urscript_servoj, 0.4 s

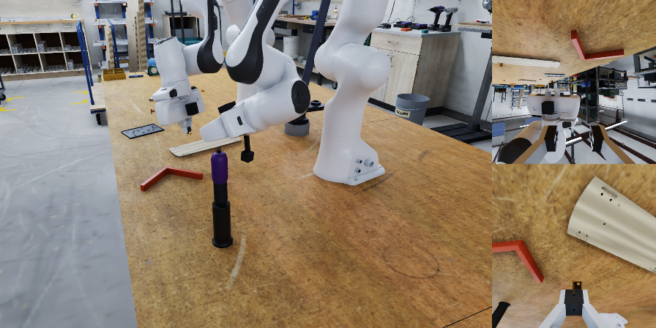R joints 23 29 23 118 5 32 -90, 467 87 110, -12 20 -97, -77 -63 -3, 0. L joints 1 -10 -12 165 95 55 -153, 428 308 177, 45 -76 -47, 86 51 1, 36. Camera 692 1173 509, -33 -84 -44, -93 37 0
servoj([0.3986, 0.5118, 0.4044, 2.0585, 0.0794, 0.5572, -1.5691]) # right
rq_move(255) # right
servoj([0.0110, -0.1686, -0.2122, 2.8827, 1.6499, 0.9604, -2.6732]) # left
rq_move(140) # left

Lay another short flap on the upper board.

servoj([0.4031, 0.5669, 0.3886, 2.0503, -0.1894, 0.5496, -1.9581]) # right
servoj([0.0092, -0.1669, -0.2142, 2.8810, 1.6469, 0.9629, -2.6726]) # left
